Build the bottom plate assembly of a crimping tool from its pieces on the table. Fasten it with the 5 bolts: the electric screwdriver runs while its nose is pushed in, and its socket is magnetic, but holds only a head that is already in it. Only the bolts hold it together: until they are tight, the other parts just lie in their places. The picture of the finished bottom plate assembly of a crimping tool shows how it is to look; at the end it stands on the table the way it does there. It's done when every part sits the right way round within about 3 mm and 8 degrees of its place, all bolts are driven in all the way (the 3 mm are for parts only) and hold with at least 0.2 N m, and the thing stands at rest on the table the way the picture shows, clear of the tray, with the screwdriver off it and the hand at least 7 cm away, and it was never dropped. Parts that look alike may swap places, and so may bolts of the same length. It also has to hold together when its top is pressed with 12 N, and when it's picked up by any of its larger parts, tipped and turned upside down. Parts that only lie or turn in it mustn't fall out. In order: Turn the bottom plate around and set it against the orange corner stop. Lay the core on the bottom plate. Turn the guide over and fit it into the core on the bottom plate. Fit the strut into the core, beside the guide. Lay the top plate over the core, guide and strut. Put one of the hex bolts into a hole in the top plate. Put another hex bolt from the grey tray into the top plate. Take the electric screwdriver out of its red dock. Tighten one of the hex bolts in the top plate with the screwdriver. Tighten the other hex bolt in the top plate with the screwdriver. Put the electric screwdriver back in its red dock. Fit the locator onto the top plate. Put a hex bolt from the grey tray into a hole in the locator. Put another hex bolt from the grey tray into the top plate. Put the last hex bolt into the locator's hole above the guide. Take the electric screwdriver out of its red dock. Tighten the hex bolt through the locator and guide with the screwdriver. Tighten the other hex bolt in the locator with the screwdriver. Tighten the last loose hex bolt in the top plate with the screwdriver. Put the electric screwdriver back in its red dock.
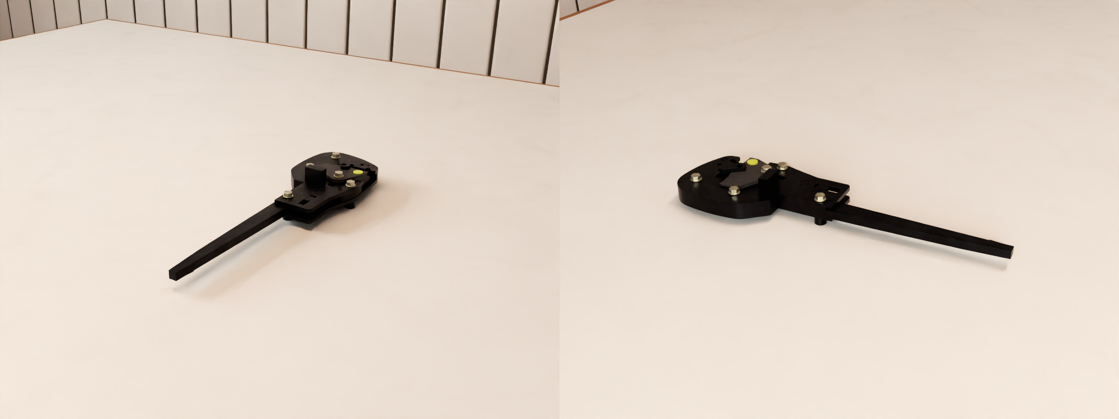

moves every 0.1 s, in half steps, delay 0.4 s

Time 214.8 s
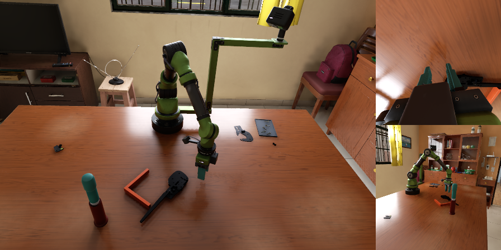C536 R527683418500600500466500406038e492577468

R586500553500474500500
R586500553501474498504
R583502554501476498500
R583504556500476500507
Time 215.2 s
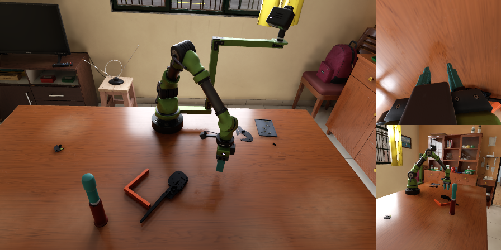C536 R548684432499600500486500401041e502577471

R586504559500474500500
R588502557500474500508
R586502556500474500500
R587502555500474500500
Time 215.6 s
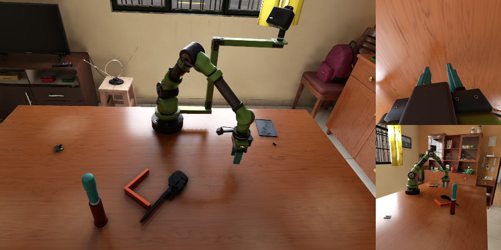C536 R564684442500600500503500400041e508579471

R589502553501476498500
R587502555500476497500
R586502556498474499500
R581502552500476500500
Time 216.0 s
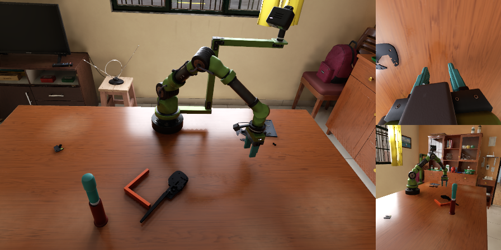C536 R583685454499600500522500403049e519584473

R574502549500478500500
R563500543500480500500
R553500534500484497500e532538508
R540502523500488497500
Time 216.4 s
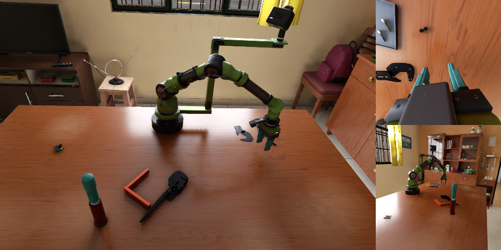C536 R603685468499600500542500409049e534594477

R528500516e516526500
R517498511500496500500
R506500505
hold
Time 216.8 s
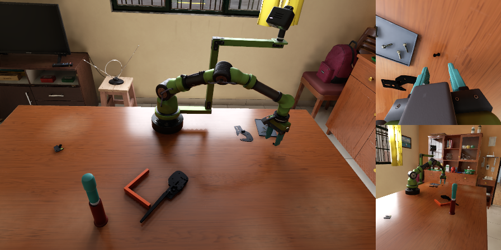C536 R614685475499600500552500415049e541600480

hold
hold
hold
hold
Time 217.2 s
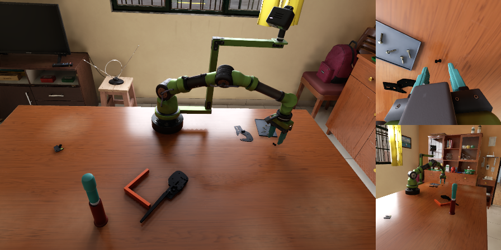C536 R617685477499600500554500416049e543604480

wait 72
R500502500500500500488
R500512500
R502522501500500500480e503514490
R503530500
R503530497
R500524497
R500516500
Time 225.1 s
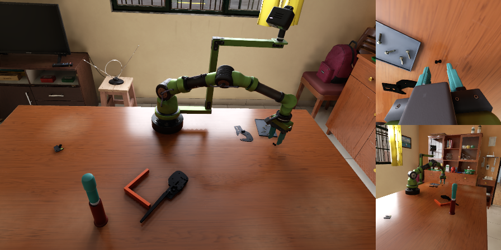C536 R617687477499600500554500416035e544604480

R500508500
hold
hold
hold
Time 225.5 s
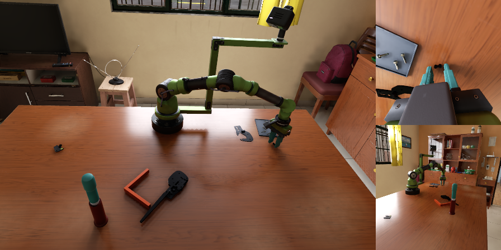C536 R618693477499600500554500416029e545608479

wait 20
R500500500500500500496
hold
hold
R500500500500500500496
hold
R500500500500500500496
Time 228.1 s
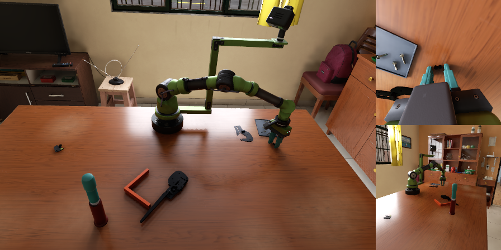C536 R618693477499600500554500416025e545608479

hold
R500500500500500500496
hold
hold
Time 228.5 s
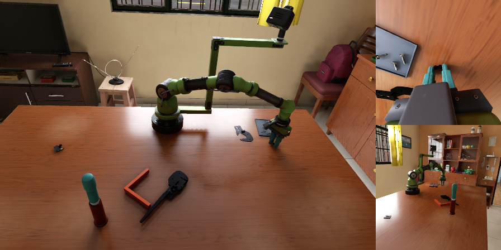C536 R618693477499600500554500416019e545608479

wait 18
R500494500
R500480500
R495462496500502500500
R481450489500508500500
R463452479500516500500
R441470464500528500500
R425490453502534501500
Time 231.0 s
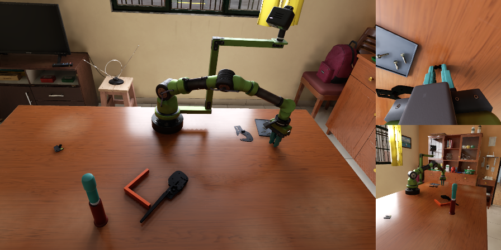C536 R617691477499600500554500416018e544607479

R415498449502538501500
R410500451500540500500
R410498448500542500500
R409498447502540501500
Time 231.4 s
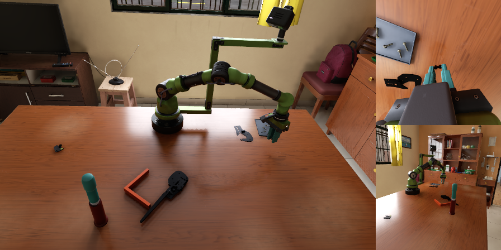C536 R610682472500600499544499410018e537597476

R410498448502540501500
R412500450499540502500
R413500448499540502500
R410500446502540501500
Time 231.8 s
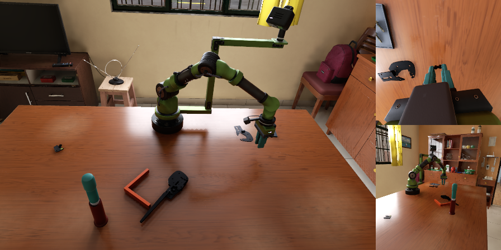C536 R589682459500600500511500401018e520585472

R409500447502540501500e447480495
R407500449500540500500
R409498450500540500500
R410496448500540500500
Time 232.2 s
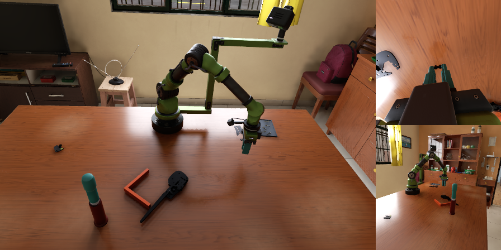C536 R572682450500600500485500401018e511580472

R410498448499540502500
R410498451502542501500
R410498448500540500500
R409500447500540500500
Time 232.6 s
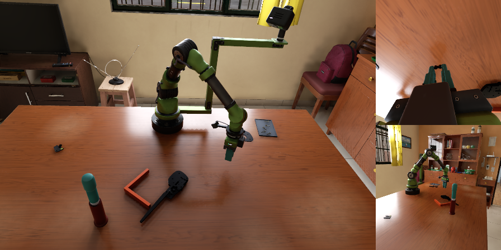C536 R552682439501600500456501410018e500576472

R410500446500540500500
R410498446500540500500
R410500446499540502500
R413500448499540502500
